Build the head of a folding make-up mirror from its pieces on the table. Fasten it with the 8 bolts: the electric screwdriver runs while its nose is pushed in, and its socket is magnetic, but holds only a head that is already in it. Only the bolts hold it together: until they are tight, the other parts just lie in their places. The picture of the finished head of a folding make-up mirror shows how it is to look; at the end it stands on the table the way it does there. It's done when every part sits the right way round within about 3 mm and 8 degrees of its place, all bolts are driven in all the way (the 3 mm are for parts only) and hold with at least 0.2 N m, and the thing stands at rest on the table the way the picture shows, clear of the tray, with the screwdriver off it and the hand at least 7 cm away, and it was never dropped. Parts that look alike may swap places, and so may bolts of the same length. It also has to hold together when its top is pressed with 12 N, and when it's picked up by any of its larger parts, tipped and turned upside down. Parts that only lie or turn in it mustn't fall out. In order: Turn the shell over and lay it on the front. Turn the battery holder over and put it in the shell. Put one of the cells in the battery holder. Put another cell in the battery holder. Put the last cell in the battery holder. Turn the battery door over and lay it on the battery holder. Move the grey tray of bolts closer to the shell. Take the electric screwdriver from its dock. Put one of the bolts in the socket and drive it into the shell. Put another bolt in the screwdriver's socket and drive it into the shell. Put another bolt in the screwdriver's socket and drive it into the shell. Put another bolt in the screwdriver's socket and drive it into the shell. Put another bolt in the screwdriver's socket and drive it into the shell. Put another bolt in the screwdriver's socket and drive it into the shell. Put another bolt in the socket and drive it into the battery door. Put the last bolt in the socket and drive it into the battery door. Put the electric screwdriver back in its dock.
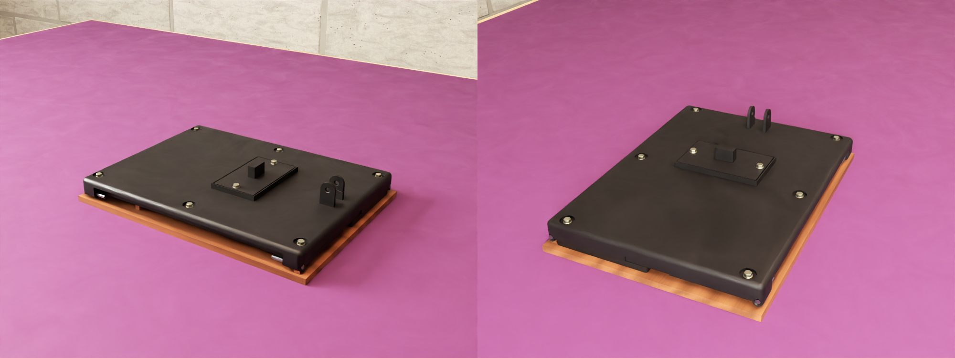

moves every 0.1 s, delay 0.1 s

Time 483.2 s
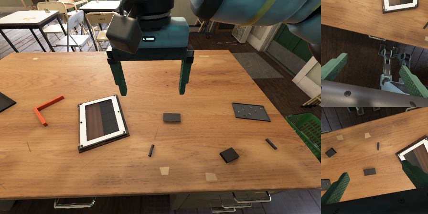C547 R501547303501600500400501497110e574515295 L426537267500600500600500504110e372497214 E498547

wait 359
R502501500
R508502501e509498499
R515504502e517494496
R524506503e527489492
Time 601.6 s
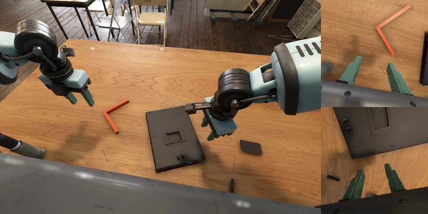C554 R551608301500600501479499598040e612514273 L438593320500600500599500486054e374538277 E509554

R548488494e546512465 L500502499500500500500e500501500
R548484496
R548486494
R547482496e532510460
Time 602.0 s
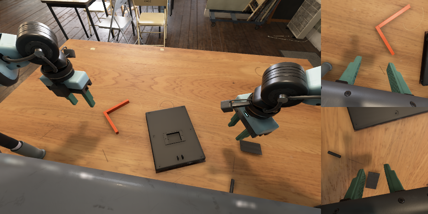C554 R572601299500600500479499598040e631517256 L438593320500600500599500486054e374539277 E509554

R547487494499500499500
R544488496
R538489498
R528490499e511509479
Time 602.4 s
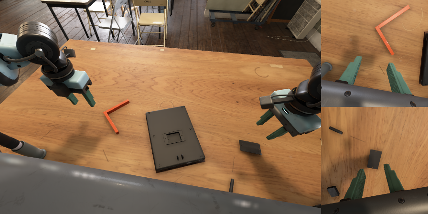C554 R589597297500600500479500598040e639522244 L438594320500600500599500486054e374539277 E509554

R517493499
R509497499
R503499500
hold
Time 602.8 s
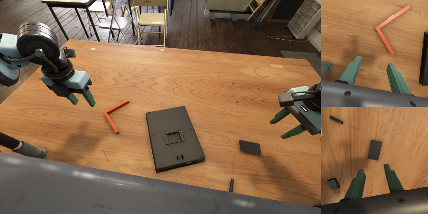C554 R596595296500600499478501598040e643525237 L438594320500600500599500486054e374539277 E509554

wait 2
B499499500
B493494500
B484486500
B475479500
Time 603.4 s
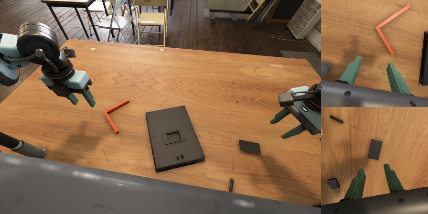C554 R597594296500600499479501598040e644524235 L438595320501600500599499486054e376539275 E509554

B469475500
B469474500
B473477500
B482484500
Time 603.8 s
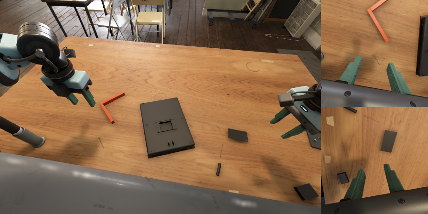C554 R596594297500600500479500598040e643525238 L438594321500600500599500486054e374539278 E509554

B492493500
hold
hold
hold
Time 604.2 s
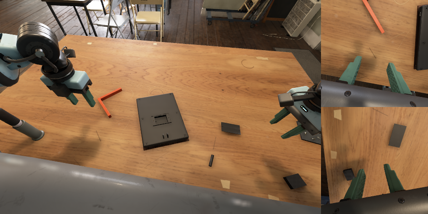C554 R596595297500600500479500598040e643525237 L438594320500600500599500486054e374539277 E509554

hold
hold
hold
hold
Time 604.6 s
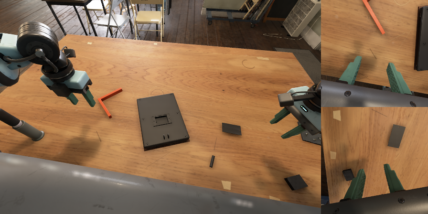C554 R596595297500600499479501598040e643525237 L438594320500600500599500486054e374539277 E509554

hold
hold
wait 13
R502501498
R505504494
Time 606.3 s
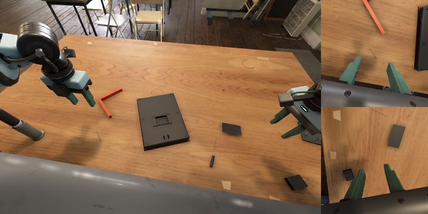C554 R597595296500600499479501598040e643525237 L438594320500600500599500486054e374539277 E509554

R510509489
R516514483
R522519477500500500512
R526523473
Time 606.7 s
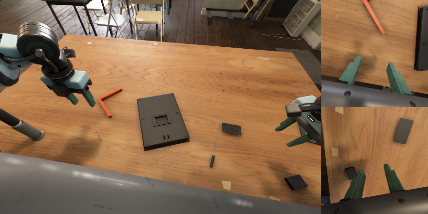C554 R604600289500600500478500598044e647530227 L438594320500600500599500486054e374539277 E509554

R528525470
R529525468
R528525469500499500500
R526525471
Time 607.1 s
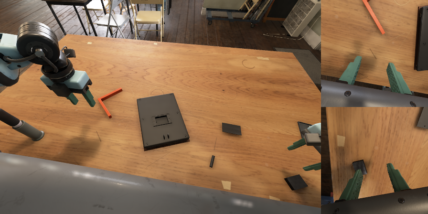C554 R616612276500600500478500598052e649540208 L438594320500600500599500486054e374539277 E509554

R522525476
R517525481
R512524487
R507521494
